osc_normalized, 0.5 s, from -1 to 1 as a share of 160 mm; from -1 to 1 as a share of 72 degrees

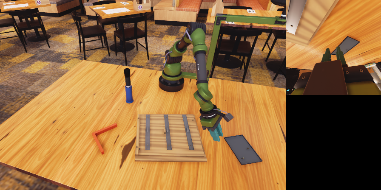R 443 293 73, 5 44 -90, -93 36 12, 22. Camera 1059 164 720, -75 -26 -60, -31 95 -2

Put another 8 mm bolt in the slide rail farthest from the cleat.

[0.153, 0.530, -0.109, 0.251, -0.073, 0.320, 0.54]
